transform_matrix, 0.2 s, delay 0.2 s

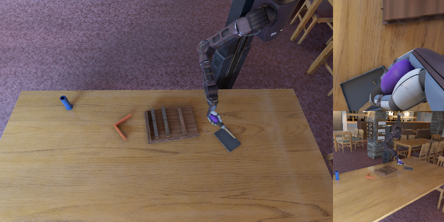R 277 -449 79, 92 16 -36, -24 -49 -84, 21, tips 13 21 105, 19 54 105, 5 56 104, -8 36 47, -18 35 43. Base. Camera 604 -1053 1180, -43 29 -85, 54 84 2
matrix: 0.309 -0.241 0.920 0.277 -0.855 -0.494 0.157 -0.449 0.417 -0.835 -0.358 0.079; gripper: 0.021; thumb: 0.013 0.021 0.105; index: 0.019 0.054 0.105; middle: 0.005 0.056 0.104; ring: -0.008 0.036 0.047; little: -0.018 0.035 0.043
base: 0.000 0.000 0.000

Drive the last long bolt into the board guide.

matrix: 0.307 -0.236 0.922 0.280 -0.858 -0.488 0.160 -0.448 0.412 -0.841 -0.352 0.078; gripper: 0.006; thumb: 0.014 0.037 0.101; index: 0.019 0.047 0.102; middle: 0.005 0.046 0.101; ring: -0.008 0.037 0.047
